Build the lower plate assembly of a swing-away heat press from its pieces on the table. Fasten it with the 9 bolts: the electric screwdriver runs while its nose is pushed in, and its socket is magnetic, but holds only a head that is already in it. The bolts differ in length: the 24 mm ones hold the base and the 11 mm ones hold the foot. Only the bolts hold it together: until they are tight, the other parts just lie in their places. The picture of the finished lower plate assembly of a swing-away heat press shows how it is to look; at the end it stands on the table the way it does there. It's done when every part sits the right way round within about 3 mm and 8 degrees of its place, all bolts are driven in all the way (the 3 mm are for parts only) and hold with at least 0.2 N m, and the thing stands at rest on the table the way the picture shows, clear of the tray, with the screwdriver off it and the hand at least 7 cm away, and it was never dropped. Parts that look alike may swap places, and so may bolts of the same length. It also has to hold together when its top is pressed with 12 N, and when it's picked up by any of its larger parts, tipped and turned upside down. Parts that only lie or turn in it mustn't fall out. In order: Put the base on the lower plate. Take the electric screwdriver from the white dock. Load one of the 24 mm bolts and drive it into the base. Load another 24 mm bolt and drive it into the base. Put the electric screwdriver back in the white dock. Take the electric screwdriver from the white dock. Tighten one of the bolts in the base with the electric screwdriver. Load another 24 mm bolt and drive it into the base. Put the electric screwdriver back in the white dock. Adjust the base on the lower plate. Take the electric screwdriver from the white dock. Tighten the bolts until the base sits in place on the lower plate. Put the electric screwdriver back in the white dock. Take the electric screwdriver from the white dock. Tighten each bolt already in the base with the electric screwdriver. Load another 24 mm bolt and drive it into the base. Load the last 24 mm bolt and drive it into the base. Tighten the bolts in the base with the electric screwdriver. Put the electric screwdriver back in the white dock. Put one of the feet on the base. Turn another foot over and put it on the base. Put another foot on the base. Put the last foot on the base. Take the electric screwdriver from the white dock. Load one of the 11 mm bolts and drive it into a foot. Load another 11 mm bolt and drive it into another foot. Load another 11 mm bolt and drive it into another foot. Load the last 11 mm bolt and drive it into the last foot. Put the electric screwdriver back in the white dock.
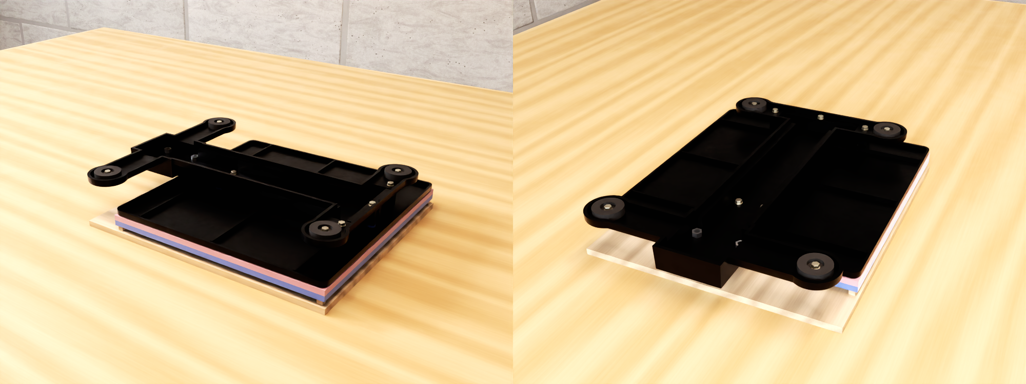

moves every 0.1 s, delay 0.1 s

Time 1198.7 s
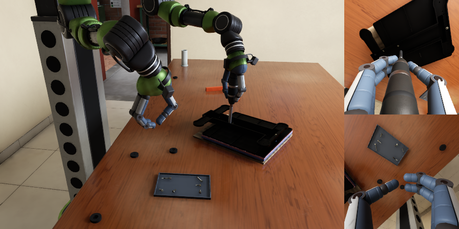C525 R485584416497600496417495444009t500486630i512513631m488513631e425526480 L549590481500600502532502405020t500519645i512483646m488480646e483519557

hold
hold
hold
hold
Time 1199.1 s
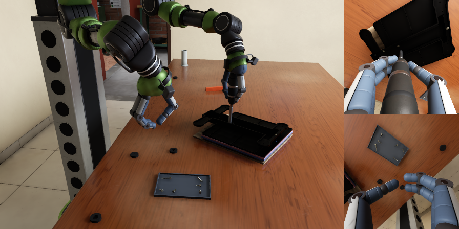C525 R485584416497600496417495444009t500486630i512513631m488513631e425526480 L549590481500600502532502405020t500519645i512483646m488480646e483519557

hold
hold
hold
hold
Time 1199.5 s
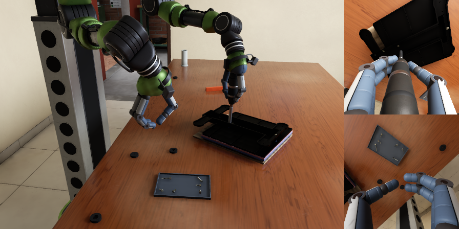C525 R485584416497600496417495444009t500486630i512513631m488513631e425526480 L549590481500600502532502405020t500519645i512483646m488480646e483519557

L499498501
L499500501
L499503501
L499506501
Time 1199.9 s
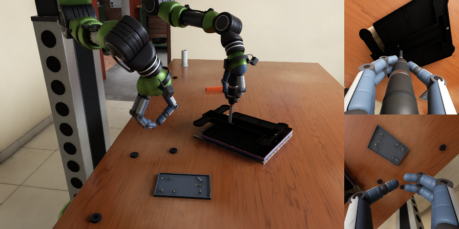C525 R485584416497600496417495444009t500486630i512513631m488513631e425526480 L549590481500600502532502405020t500519645i512483646m488480646e483519557

L499509502
L499508502
L499505502
hold
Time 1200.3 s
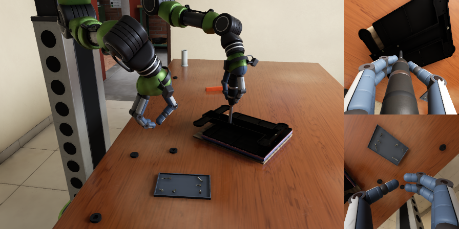C525 R485584416497600496417495444009t500486630i512513631m488513631e425526480 L549591480500600502532502405020t500519645i512483646m488480646e483519556

hold
hold
L498504502
hold
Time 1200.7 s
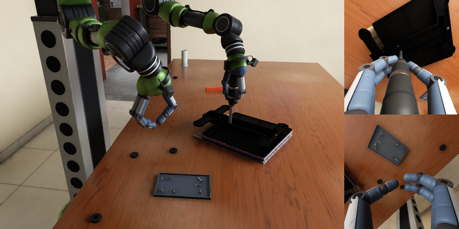C525 R485584416497600496417495444009t500486630i512513631m488513631e425526480 L549591480500600502532502405020t500519645i512483646m488480646e483519556

hold
hold
hold
hold
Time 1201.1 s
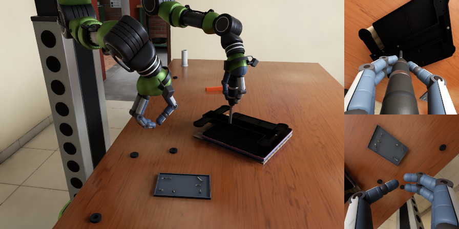C525 R485584416497600496417495444009t500486630i512513631m488513631e425526480 L549592480500600502533502405020t500519645i512483646m488480646e483519556

L499504502
hold
hold
hold
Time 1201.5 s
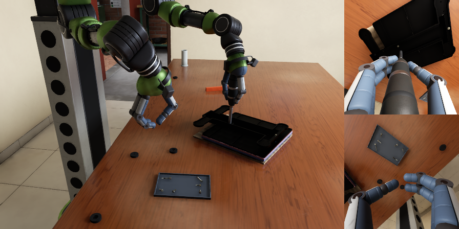C525 R485584416497600496417495444009t500486630i512513631m488513631e425526480 L549592480500600502533502406020t500519645i512483646m488480646e483519556

hold
hold
hold
hold
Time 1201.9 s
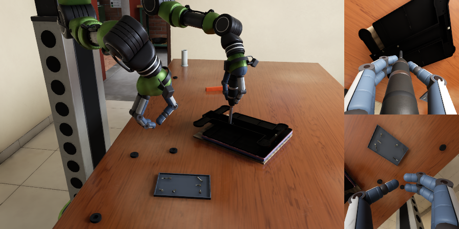C525 R485584416497600496417495444009t500486630i512513631m488513631e425526480 L549592480500600502532502405020t500519645i512484646m488480646e483519556

hold
hold
hold
hold
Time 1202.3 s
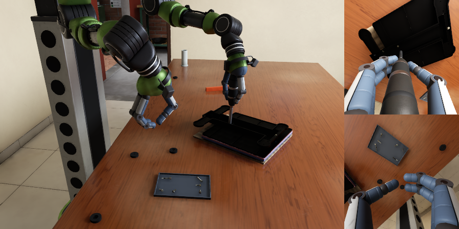C525 R485584416497600496417495444009t500486630i512513631m488513631e425526480 L549592480500600502532502405020t500519645i512484646m488480646e483519556

hold
hold
hold
hold
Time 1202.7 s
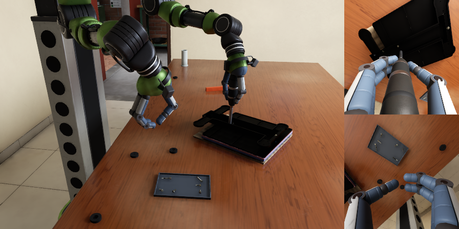C525 R485584416497600496417495444009t500486630i512513631m488513631e425526480 L549592480500600502532502405020t500519645i512484646m488480646e483519556

hold
hold
L498502502
L498501502
